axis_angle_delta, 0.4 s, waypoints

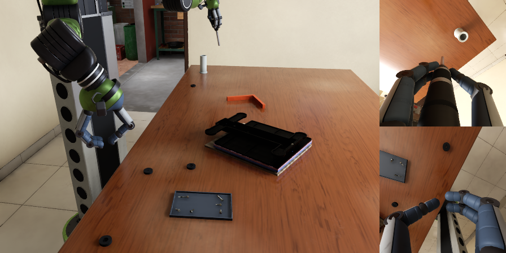R 372 -390 172, -2 -5 -100, -65 -76 5, 9, tips 0 -14 130, 12 13 131, -12 13 131. L 55 776 278, 12 14 -98, -82 58 -2, 19, tips 0 19 144, 12 -15 146, -12 -20 146. Base. Camera 863 -829 511, -47 77 -42, 86 52 -2

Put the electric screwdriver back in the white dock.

right position: 0.0 0.0 0.0; gripper: 0.9; thumb: 0.0 0.1 0.0; index: 0.0 -0.1 0.0; middle: 0.0 -0.1 0.0
left position: -6.1 0.7 -2.1; rotation: -0.73 0.59 -0.35 14.2; gripper: 0.5; thumb: 0.0 -3.1 -1.8; index: 0.0 1.9 -0.8; middle: 0.0 2.9 -1.4
base: 0.0 0.0 0.0
